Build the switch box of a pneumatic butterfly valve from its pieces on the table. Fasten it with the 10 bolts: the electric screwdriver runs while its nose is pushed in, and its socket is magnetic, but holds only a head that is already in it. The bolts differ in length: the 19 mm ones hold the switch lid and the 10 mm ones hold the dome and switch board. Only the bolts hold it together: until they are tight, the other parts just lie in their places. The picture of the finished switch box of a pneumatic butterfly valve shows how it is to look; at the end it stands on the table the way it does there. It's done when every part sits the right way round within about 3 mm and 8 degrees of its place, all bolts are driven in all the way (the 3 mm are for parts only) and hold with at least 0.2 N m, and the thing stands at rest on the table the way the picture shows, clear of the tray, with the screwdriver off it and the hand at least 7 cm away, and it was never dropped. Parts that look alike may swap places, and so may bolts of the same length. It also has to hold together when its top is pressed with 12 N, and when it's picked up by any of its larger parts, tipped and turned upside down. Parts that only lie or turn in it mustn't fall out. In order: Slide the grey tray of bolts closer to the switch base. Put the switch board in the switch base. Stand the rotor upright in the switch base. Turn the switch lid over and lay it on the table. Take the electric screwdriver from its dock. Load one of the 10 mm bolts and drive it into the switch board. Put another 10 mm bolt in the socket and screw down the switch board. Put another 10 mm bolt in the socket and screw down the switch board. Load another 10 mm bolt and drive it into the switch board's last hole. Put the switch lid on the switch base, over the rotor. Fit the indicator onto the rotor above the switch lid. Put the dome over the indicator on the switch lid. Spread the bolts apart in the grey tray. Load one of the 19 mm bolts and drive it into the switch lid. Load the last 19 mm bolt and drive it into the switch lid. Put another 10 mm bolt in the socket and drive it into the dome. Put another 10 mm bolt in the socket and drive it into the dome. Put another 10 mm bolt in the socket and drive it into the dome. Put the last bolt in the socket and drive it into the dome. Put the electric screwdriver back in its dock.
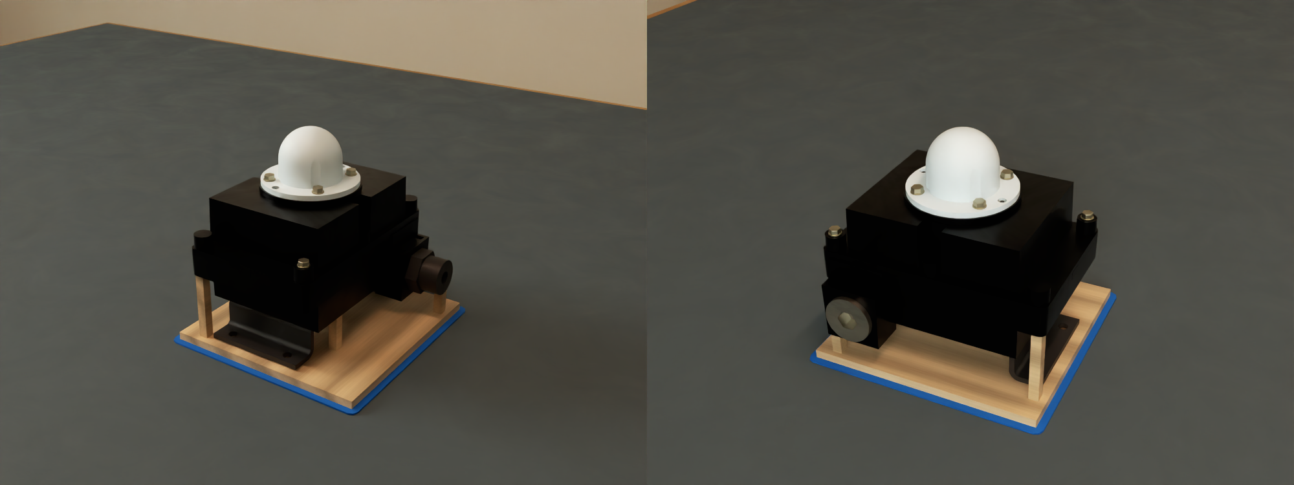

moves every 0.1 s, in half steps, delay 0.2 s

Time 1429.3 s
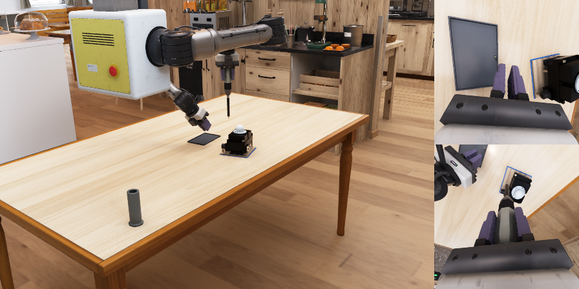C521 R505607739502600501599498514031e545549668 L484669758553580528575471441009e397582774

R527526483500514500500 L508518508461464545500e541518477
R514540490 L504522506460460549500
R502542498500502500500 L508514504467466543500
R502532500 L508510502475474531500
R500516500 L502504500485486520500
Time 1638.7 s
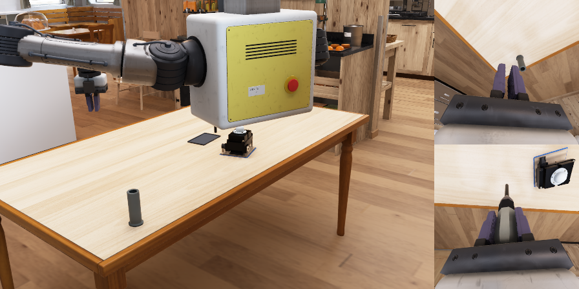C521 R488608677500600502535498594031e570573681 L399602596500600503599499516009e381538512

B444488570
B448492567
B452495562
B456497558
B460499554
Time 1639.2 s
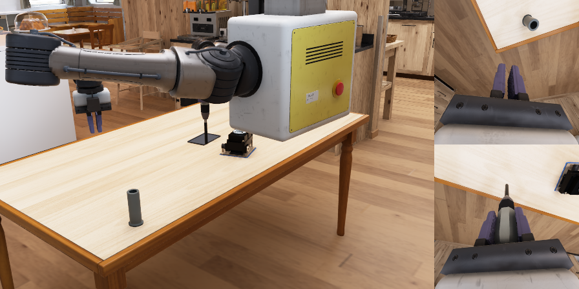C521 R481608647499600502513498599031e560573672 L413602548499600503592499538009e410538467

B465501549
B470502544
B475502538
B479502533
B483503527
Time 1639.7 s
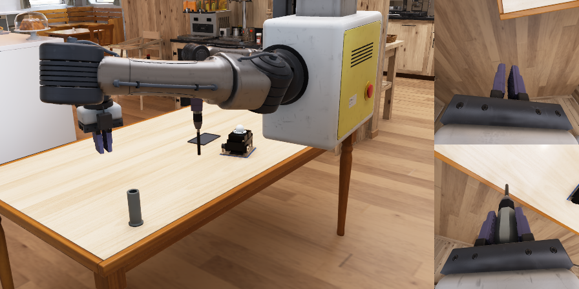C521 R476608621499600502494498600031e549573660 L427602510499600503584500555009e439538431

B487503521
B490502516
B494501510
hold
hold
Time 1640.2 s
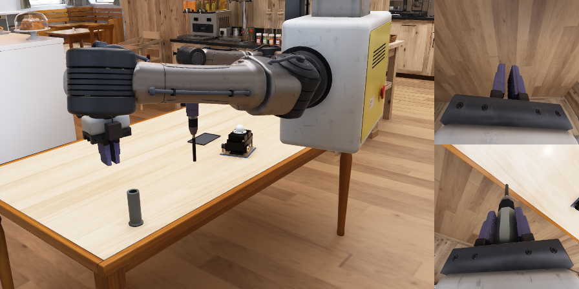C521 R473608607499600502485498599031e543573653 L435602493499600502578500562009e454538415

hold
hold
hold
hold
hold
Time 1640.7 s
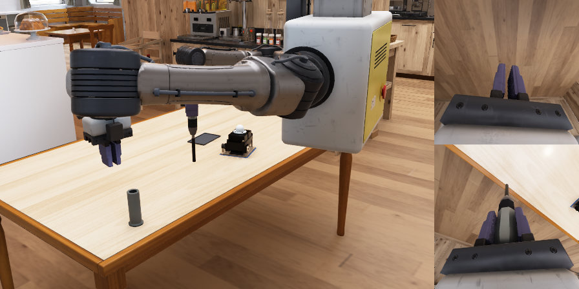C521 R473607607499600502484498599031e542573652 L436602492499600502578499563009e455538414

hold
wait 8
R492498496500504500500
R482500487500508500500
R463502471500516500500
R441502454500526500500
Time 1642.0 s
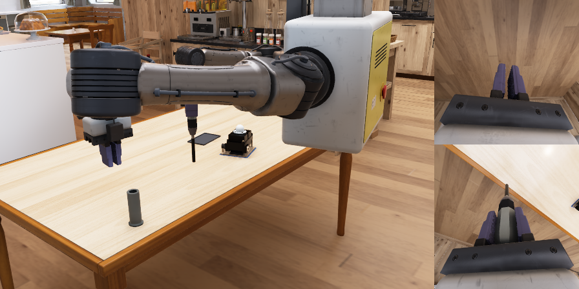C521 R472608606499600502486498599031e542573652 L436602492499600502578499563009e455538413

R426500442500534500500
R416500435500540500500
R416502433500540502500
R418502433500540502500
R418502433500540500500
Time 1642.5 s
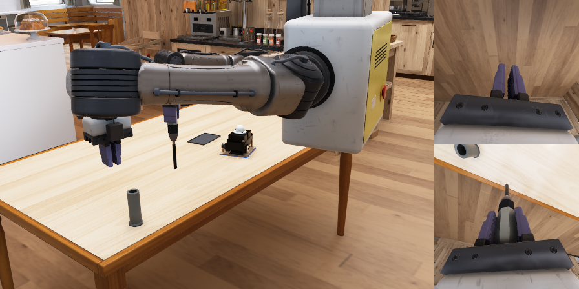C521 R453609592500600502516498599031e522575637 L436602492499600502578500563009e455538414

R416500437500540500500
R418500439500540500500
R422502442500538502500
R438502450502530502500
R455500467502522502500
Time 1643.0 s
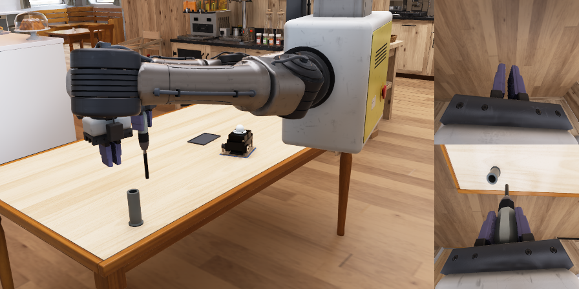C521 R432610576501600501549499587031e505573615 L436602492499600502578500563009e455538414

R476498485500512500500
R490498496
hold
hold
hold
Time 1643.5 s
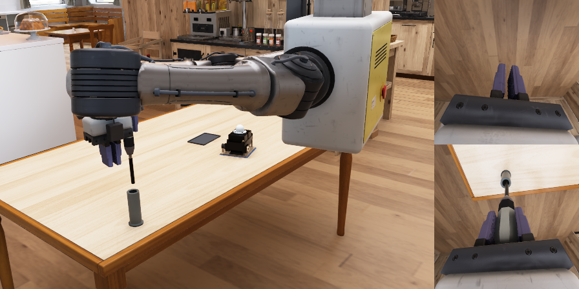C521 R426610571501600502558498582031e500572607 L436602492499600502578500563009e455538414

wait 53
R500500500
R498506500
R496516498
R496528498
R498536498
R500542498
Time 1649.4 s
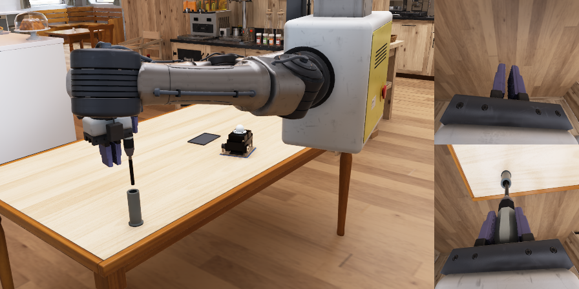C521 R425612571501600501558498582031e500573606 L436602492499600502578500563009e455538413

R500542498
R498538500
R498534502
R498534502
R500534500
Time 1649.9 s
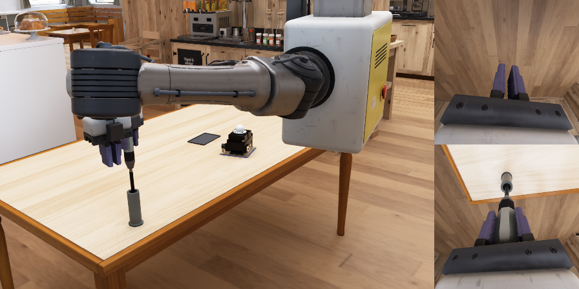C521 R425623571501600502557498582031e501579605 L436602492499600502578500563009e455538413

R500538500
R500542500
R500544500
R500540500
R500530500
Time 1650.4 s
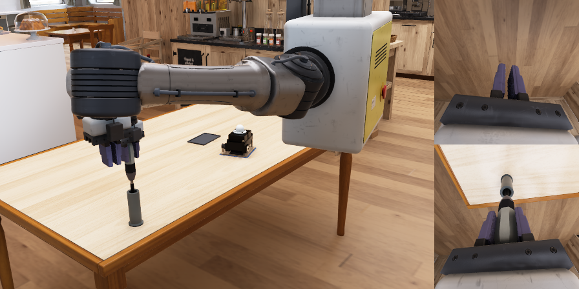C521 R425632571501600502558498582031e502583603 L436602492499600502578500563009e455538413

R500516500
hold
hold
R498498500
hold
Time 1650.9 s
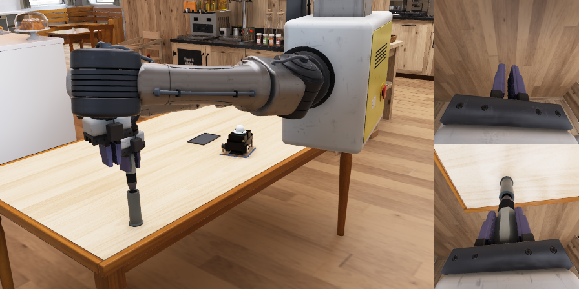C521 R425639571501600502558498582031e502586602 L436602492499600502578500563009e455538413

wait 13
R500498500
hold
R500500500
R500502500
R500508500
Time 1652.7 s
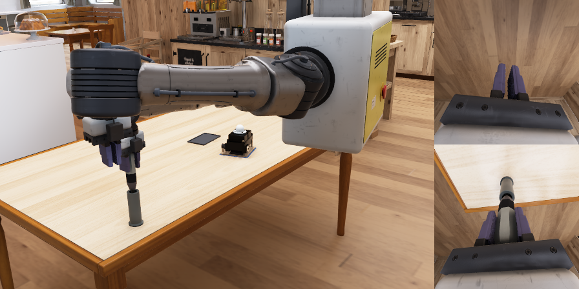C521 R425639571501600502558498582031e502586601 L436602492499600502578500563009e455538413

R500512500
R500514500
R500514500
R500510500e500498500
hold
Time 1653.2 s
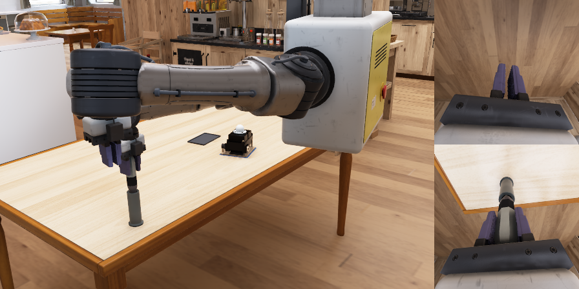C521 R425642571501600502558498582031e503587601 L436602492499600502578500563009e455538413

hold
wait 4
R498500500500500500515
hold
hold
hold
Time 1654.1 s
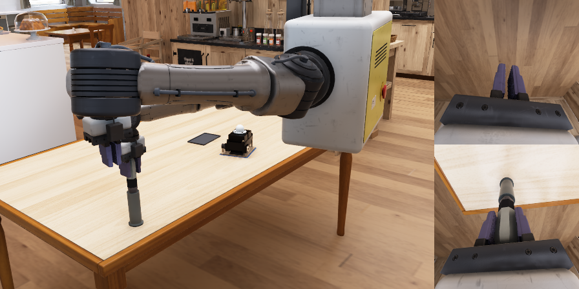C521 R425643571501600502558498582031e502587601 L436602492499600502578500563009e455538414

hold
hold
hold
R500494500
R502484500
